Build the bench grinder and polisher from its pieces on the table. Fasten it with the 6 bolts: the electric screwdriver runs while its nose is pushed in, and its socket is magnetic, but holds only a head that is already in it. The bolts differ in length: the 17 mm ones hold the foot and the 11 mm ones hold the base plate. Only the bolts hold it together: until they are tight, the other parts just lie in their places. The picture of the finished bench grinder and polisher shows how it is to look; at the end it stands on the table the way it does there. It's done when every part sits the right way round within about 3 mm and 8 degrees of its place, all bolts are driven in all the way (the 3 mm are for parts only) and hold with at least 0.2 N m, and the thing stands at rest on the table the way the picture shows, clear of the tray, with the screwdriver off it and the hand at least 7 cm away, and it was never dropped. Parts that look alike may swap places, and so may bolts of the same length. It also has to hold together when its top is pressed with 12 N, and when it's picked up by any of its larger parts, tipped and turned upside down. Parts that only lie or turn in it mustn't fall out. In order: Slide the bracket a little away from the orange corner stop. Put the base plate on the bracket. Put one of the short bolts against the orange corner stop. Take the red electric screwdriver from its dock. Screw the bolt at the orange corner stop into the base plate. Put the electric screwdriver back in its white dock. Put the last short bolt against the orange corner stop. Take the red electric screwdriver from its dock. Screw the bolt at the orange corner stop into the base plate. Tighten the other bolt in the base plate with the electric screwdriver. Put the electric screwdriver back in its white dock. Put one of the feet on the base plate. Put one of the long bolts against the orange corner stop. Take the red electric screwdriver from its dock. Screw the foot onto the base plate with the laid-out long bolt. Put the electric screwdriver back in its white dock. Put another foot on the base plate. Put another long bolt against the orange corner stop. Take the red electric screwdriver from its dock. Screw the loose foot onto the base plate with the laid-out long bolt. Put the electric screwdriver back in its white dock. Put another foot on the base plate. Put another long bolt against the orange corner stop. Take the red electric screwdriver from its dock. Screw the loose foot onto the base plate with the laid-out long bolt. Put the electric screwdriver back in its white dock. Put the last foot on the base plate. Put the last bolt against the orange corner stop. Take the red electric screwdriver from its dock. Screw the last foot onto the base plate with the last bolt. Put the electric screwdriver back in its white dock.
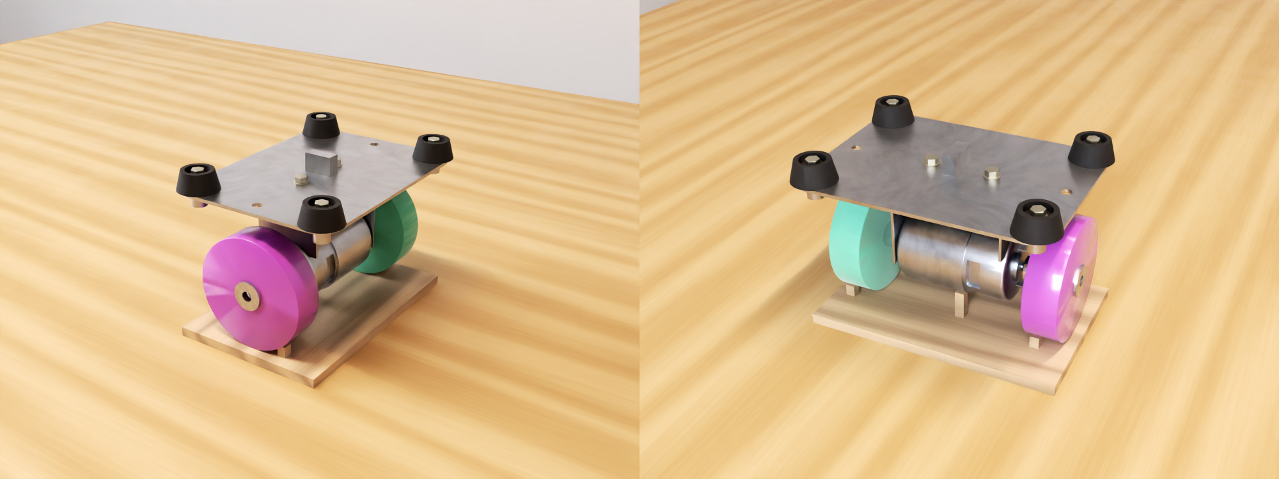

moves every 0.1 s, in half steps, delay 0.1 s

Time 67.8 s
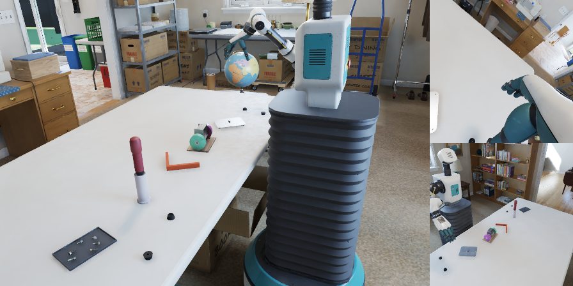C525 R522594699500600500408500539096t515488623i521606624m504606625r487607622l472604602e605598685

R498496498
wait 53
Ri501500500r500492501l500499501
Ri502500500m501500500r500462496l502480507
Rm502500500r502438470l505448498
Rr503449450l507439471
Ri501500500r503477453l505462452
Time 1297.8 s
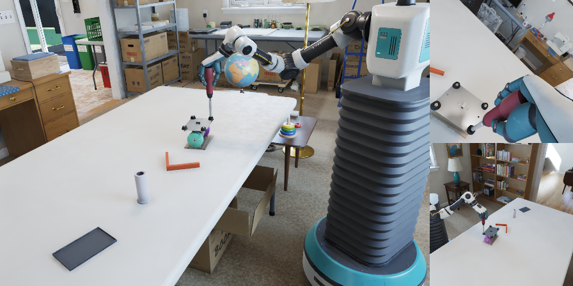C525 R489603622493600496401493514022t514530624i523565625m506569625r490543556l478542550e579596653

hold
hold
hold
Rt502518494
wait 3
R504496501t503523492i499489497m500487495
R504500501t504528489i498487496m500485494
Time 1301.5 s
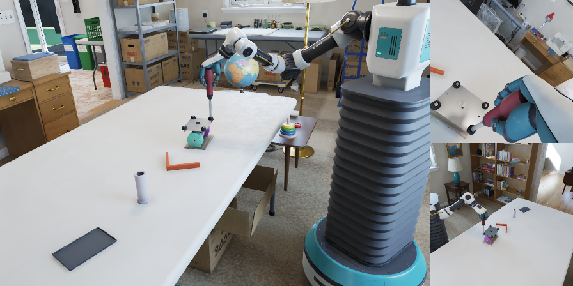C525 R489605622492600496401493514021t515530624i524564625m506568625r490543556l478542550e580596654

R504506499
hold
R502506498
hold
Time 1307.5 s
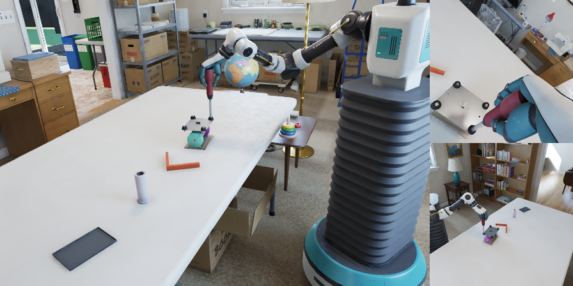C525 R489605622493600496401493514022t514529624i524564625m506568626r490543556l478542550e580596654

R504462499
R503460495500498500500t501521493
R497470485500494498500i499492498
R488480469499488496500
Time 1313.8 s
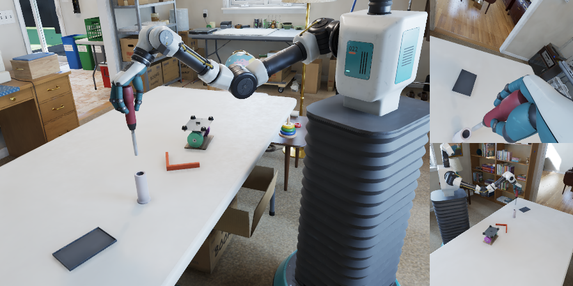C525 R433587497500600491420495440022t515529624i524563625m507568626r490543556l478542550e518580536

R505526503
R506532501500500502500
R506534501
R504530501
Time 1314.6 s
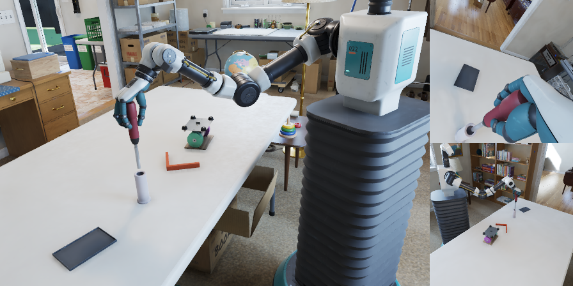C525 R433600498499600491420494440022t515529624i524563625m507568625r490543556l478542550e521587539

hold
R504494499
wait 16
Ri498493497
hold
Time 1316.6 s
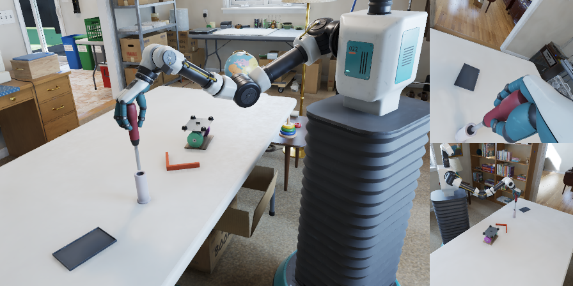C525 R434600498499600491420494440022t515529624i524564625m507568625r490543556l478542550e521587539

hold
hold
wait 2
R502498498
R502504498
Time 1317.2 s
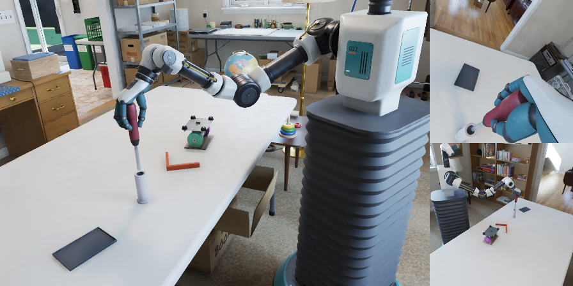C525 R433600498499600491420494441022t515529624i523564625m507568625r490543556l478542550e521587539

R504512501
R504520501498500500500
R502530500
R502538500
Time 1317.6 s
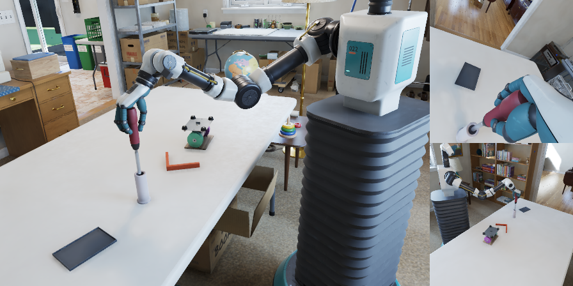C525 R433605498500600490420494441022t515529624i523564625m507568625r490543556l478542550e522590540

R502546498i499493498
R504550499
R504550499
R504550499
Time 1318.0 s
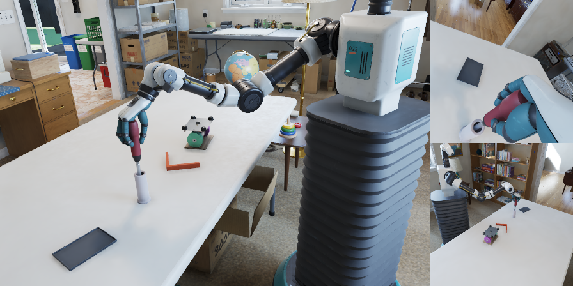C525 R433617498500600490420494441022t515529624i524564625m507568625r490543556l478542550e524594541

R504536499
R504522501
R504506501
hold
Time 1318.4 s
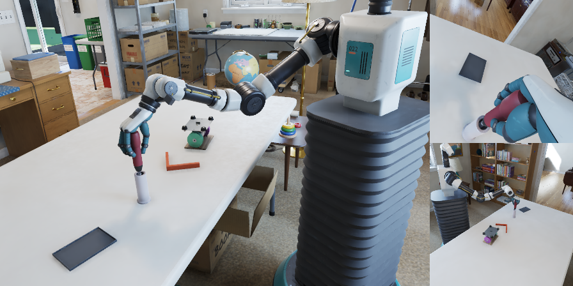C525 R433624498500600490420494440022t515529624i524564625m507568625r490543556l478542550e526596542

hold
Rm499487494
hold
hold
R504498501
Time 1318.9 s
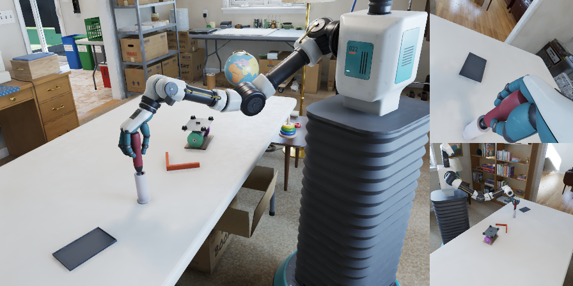C525 R433624498500600490420494441022t515529624i524564625m506568625r490543556l478542550e526596542

R504502501
R502506500
R502506500
R504504499t500521493
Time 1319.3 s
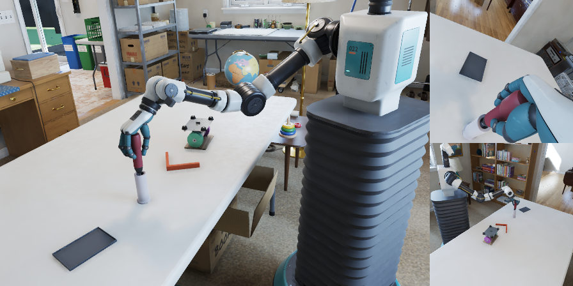C525 R433626498500600490420494441022t515529624i524564625m506568625r490543556l478542550e526597542

R504504499
R504506501
R504506501
R502506500
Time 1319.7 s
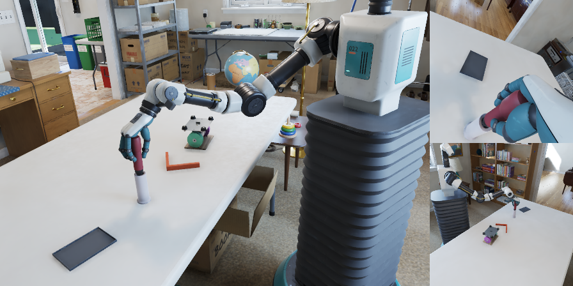C525 R433628498500600490420494440022t515529624i524564625m506568625r490543556l478542550e527597542

R502506500
R502506500t500520493
R502494500
hold
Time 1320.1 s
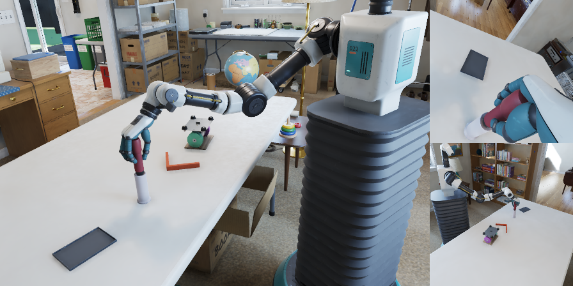C525 R433629498499599490420494441022t515529624i524564625m506568625r490543556l478542550e527597542

hold
hold
Rm500488495
hold
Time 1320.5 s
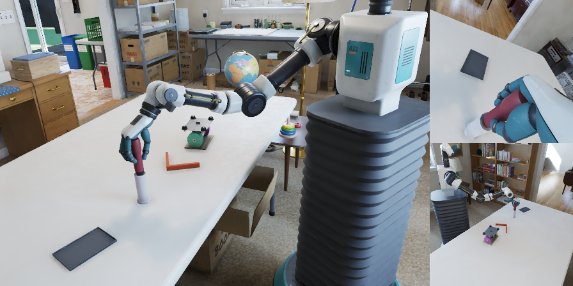C525 R433629498500600490420494441022t516529624i524564625m506568625r490543556l478542550e527597542

Rt499520493
R504496499t499510497i499496499m500494498
Rt501500500i500499500m500499500
Rt500498500i500502500m500502500
R502496500t500496500i500504500m500504500
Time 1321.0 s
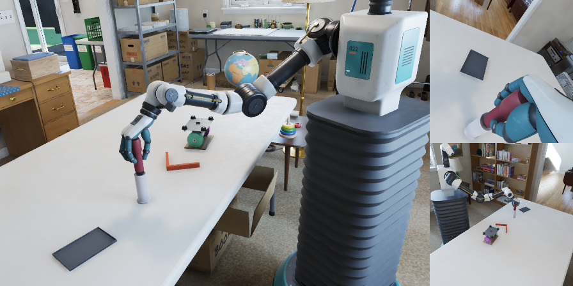C525 R433629498499600490420494441025t516527624i524565625m506569625r490543556l478542550e527597542

Ri500504500
Rm500501500
Rt500498500i500502500m500499500r500500503l500500503
Ri500502500r500498506l500499503
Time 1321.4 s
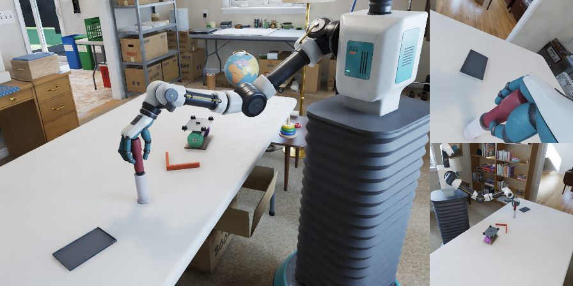C525 R433629498499600490420494441031t515524624i524569625m506572625r490543557l478542551e527597542

Rt500487500i500513500m500511500r500496505l501498506
Rt500484500i500516500m500515500r500498505l500499503
Ri500513500r500499504l501498503
Rr500501503l501499503
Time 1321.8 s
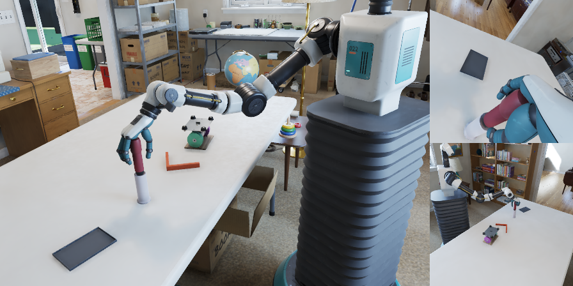C525 R433629498499600490420494441060t515510624i524584625m506585625r490540564l478540556e527597542

Rr500500502
Rl500500502
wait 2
R504494499
R504488501
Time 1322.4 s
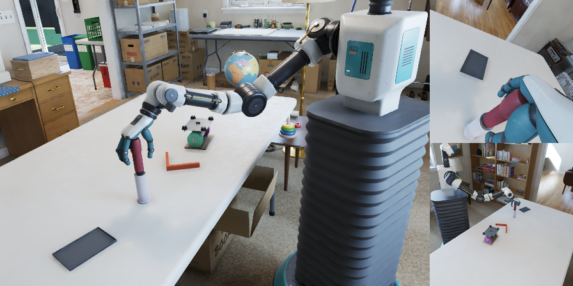C525 R433629498499600490420494441064t515507624i524586625m506586625r490540566l479539559e527597542

R504474501
R502454500
R502432498
R504414499
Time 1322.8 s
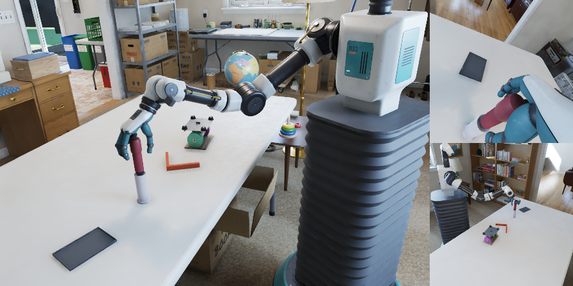C525 R433621498499600490420494441064t515507624i524586625m506586625r490540566l479539559e525595542

R504408499
R504412501
R504428501
R504450501
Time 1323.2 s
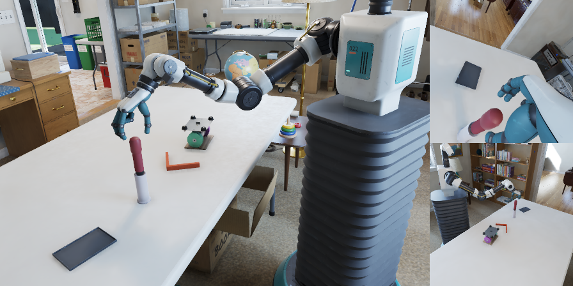C525 R434603498499600490420493441064t515507624i524586625m506586625r490540566l479539559e522589540

R504470499
hold
hold
hold
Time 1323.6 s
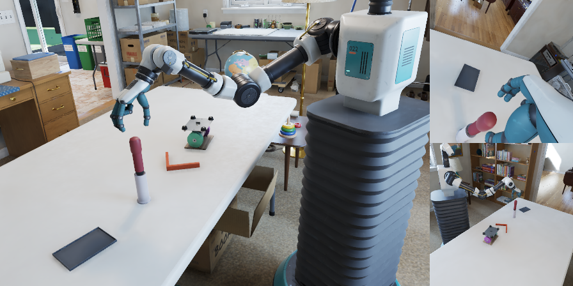C525 R434600498499600490420494441064t515507624i524586625m506586625r490540566l479539559e521587539

hold
hold
hold
hold
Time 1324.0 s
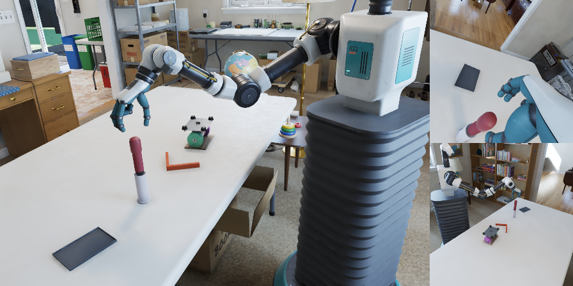C525 R434600498499600490420494441064t515507624i524586625m506586625r490540566l479539559e521587539

hold
hold
hold
hold
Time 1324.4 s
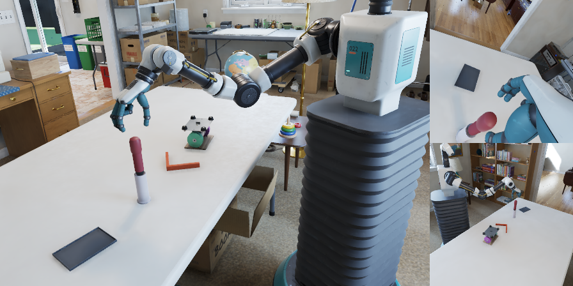C525 R434600498499600490420494441064t515507624i524586625m506586625r490540566l479539559e521587539

done
